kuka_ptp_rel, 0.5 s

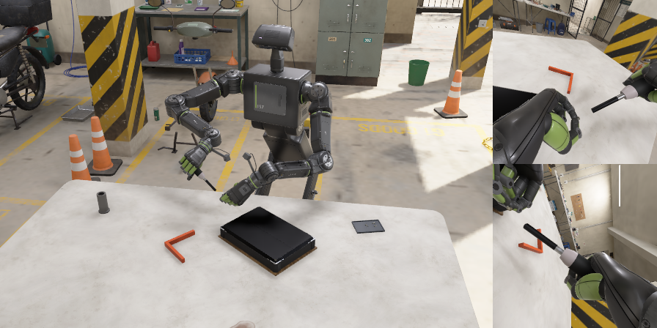R joints 78 35 -97 103 5 -75 57, 613 -154 175, 54 -46 -70, 83 41 37, 0, tips 35 62 103, 20 36 69, 5 34 70, -9 31 65, -22 31 61. L joints 39 18 -34 80 61 -55 40, 579 11 106, -15 -77 -62, -99 8 14, 0, tips 18 -40 106, 19 -52 108, 7 -45 63, -10 -43 56, -22 -42 51. Torso joints 406. Base. Camera 2011 857 1147, -78 -40 -47, -45 89 -1

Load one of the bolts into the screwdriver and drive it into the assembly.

R: PTP_REL {A1 -0.15, A2 -0.32, A3 -0.07, A4 -0.20, A5 -0.20, A6 -0.28, A7 0.01}
R: SET_middle({middle_x 0.5, middle_y 0.1, middle_z 1.2})
L: PTP_REL {A1 1.44, A2 -1.89, A3 -0.38, A4 -2.38, A5 1.29, A6 -0.02, A7 -1.88}
